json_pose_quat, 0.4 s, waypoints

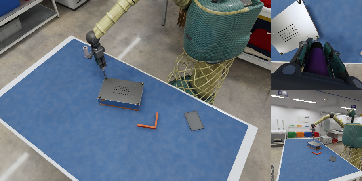R 868 -83 1017, -7 6 -100, 18 -98 -7, 35. Base. Camera 1093 976 2132, -25 -54 -81, -90 43 -1
{"arm": {"position": [0.868, -0.083, 1.017], "rotation": [0.031, -0.995, -0.093, 0.035], "gripper": 0.035}, "base": [0.000, 0.000, 0.000]}

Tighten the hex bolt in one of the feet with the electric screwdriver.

{"arm": {"position": [0.866, -0.082, 1.010], "rotation": [0.031, -0.995, -0.093, 0.036], "gripper": 0.025}}
